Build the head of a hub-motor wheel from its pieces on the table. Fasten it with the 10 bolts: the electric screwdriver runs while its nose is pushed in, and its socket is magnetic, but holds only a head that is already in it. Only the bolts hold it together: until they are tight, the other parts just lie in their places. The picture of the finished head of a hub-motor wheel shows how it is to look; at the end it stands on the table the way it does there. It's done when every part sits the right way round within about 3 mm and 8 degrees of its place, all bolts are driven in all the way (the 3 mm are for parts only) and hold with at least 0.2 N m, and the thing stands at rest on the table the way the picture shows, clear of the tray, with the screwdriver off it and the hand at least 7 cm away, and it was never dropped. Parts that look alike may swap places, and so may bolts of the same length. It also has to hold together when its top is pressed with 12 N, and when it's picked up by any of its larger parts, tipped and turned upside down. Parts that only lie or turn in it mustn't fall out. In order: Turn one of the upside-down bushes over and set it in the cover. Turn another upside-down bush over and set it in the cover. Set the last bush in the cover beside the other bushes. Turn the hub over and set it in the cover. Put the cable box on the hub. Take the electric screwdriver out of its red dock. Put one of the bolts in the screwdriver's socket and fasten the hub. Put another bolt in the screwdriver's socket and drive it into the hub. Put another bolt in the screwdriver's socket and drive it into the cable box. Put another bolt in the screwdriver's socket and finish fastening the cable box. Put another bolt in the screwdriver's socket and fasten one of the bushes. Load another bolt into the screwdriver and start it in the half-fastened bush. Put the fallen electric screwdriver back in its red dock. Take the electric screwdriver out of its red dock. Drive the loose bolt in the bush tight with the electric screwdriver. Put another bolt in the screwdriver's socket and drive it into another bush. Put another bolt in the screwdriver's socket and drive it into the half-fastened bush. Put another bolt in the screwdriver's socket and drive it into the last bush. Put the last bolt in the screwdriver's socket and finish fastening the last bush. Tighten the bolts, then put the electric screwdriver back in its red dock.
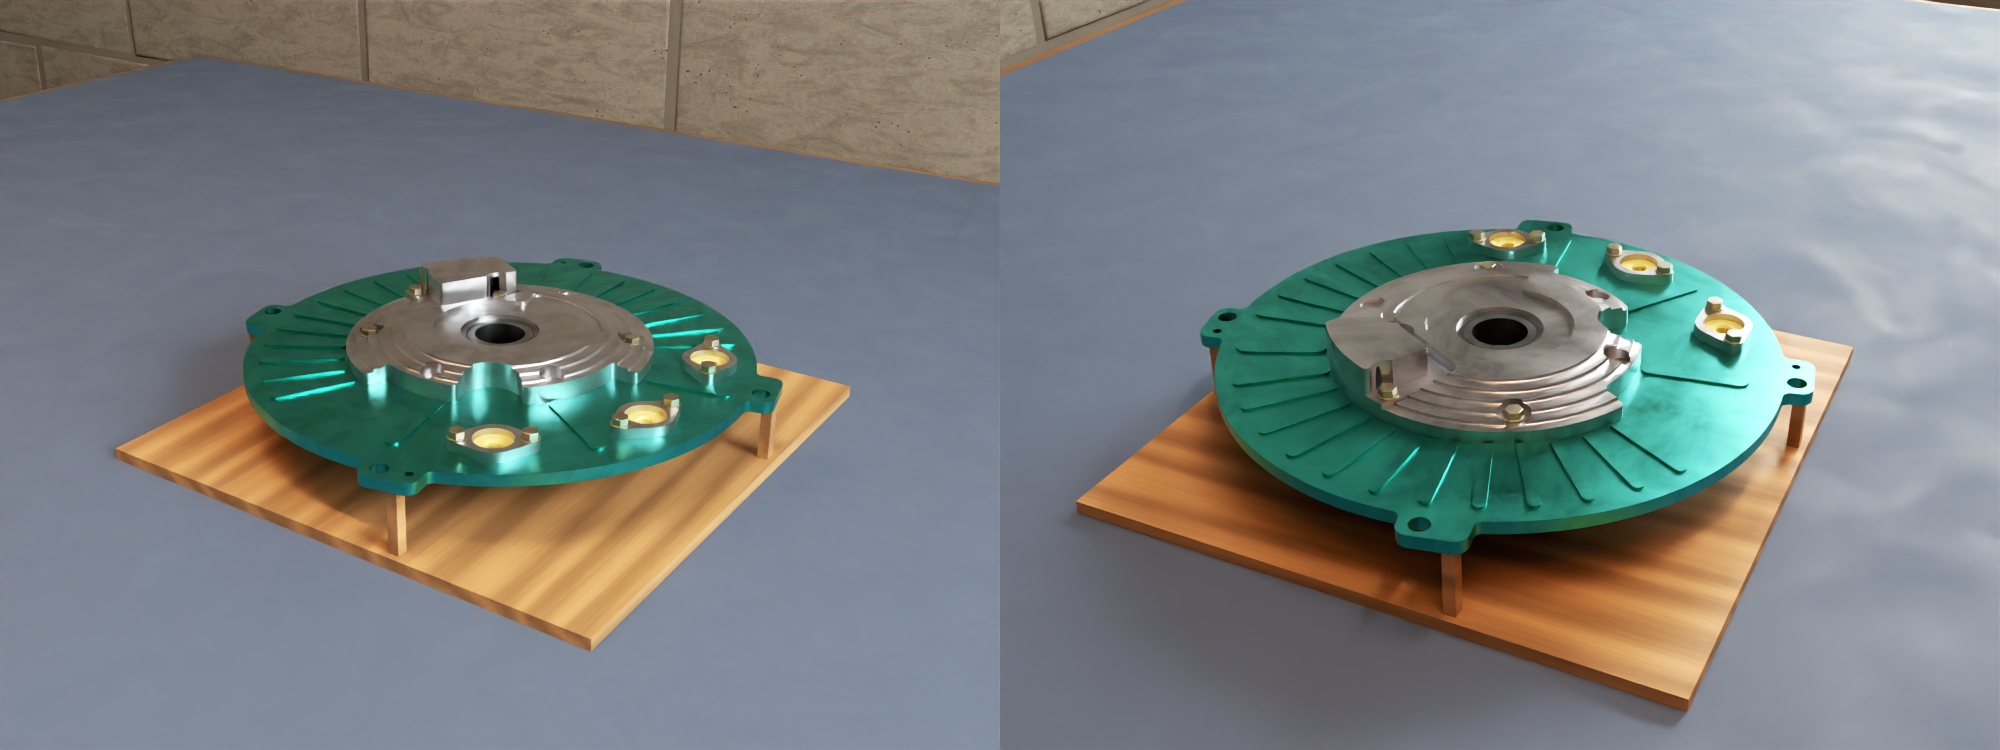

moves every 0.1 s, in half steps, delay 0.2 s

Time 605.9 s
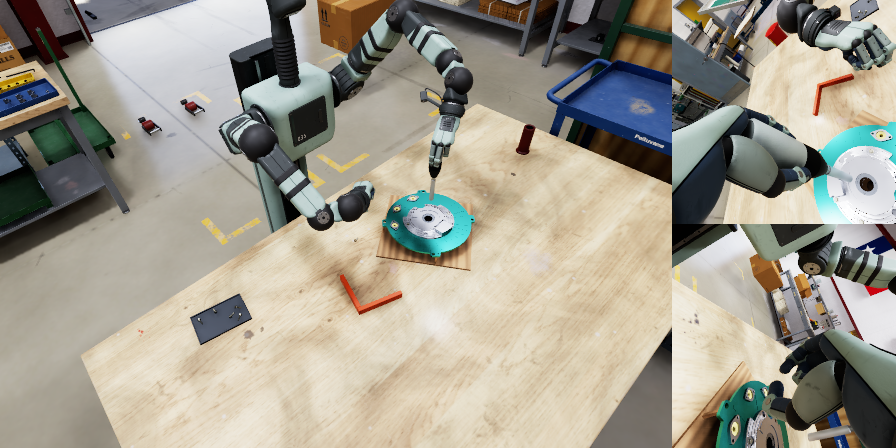C546 R505710468528592529504469595004t514527591i515552591m505537562r491534556e445640454 L553678475495600498535504593027t513481604i519441606m505442606r492464547e537617564

R485520506479472508500
R486524504480474508500
R486526504482474509500
R486530504482472509500
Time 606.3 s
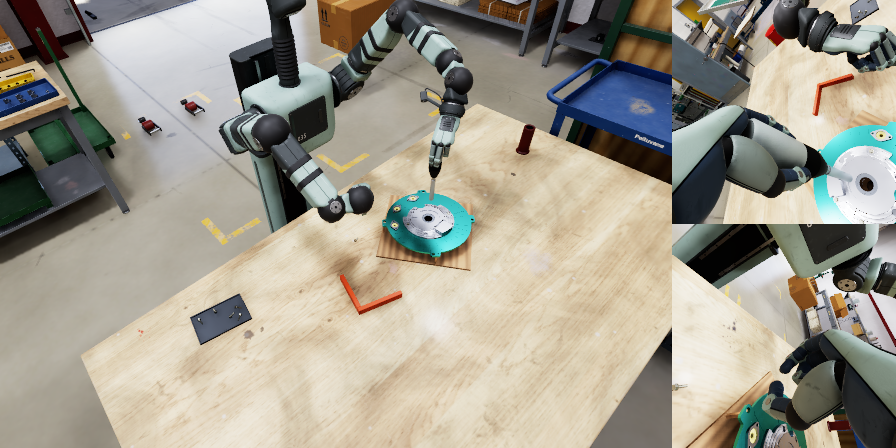C546 R502714468519596520487482598004t514527591i515552591m505537562r491534556e450638459 L553678475495600498535504593027t513481604i519441606m505442606r492464547e537617564

R486534504482470509500
R487540506484472510500
R489544507484474510500
R492540504487478508500
